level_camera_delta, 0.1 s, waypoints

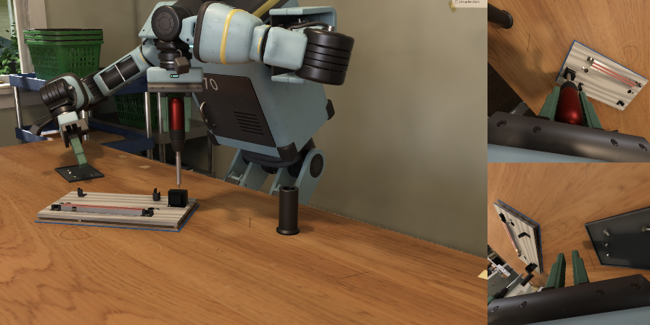R -423 352 1318, 40 79 -46, -24 58 78, 13. L -141 211 1082, -1 100 0, -100 -1 -4, 33. Base. Camera 409, 0 26 97, 100 0 0

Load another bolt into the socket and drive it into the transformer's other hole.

R496505511530546488498 L510511494500503499490 B500499500
